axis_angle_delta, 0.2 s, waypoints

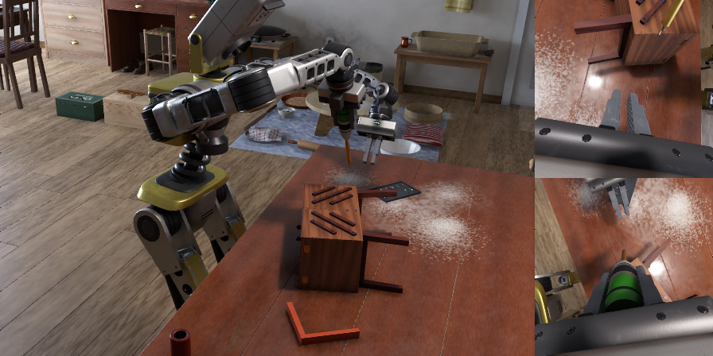R 385 112 340, 0 39 -92, 100 0 0, 37. L 403 278 179, 7 -60 -80, -99 -13 1, 12. Base. Camera 987 -1352 885, -45 79 -41, 86 50 2

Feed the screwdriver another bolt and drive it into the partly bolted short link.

right position: -1.1 -1.0 0.6; rotation: -1.00 0.00 0.00 9.2; gripper: 0.0
left position: 0.2 3.1 -2.5; rotation: 0.85 0.16 0.51 15.2
